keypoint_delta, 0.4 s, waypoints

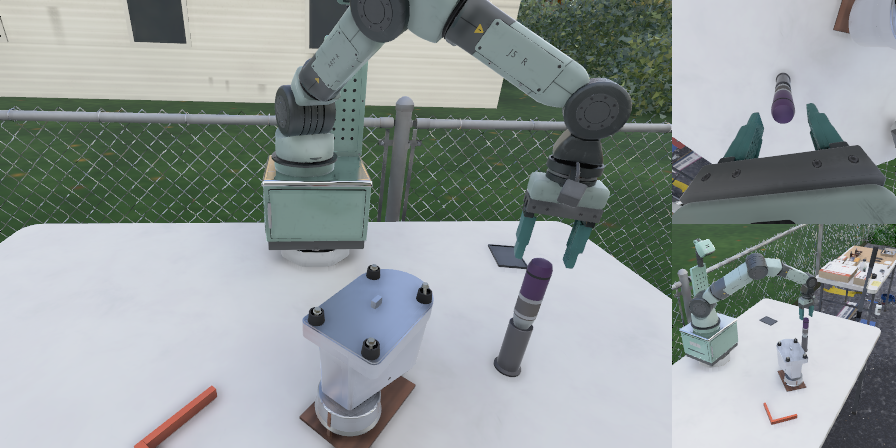R 342 301 514, -1 100 0, -95 -1 32, 62. Camera 551, 2 45 89, 100 -4 0

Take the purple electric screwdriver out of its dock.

R499571499502500499502502499
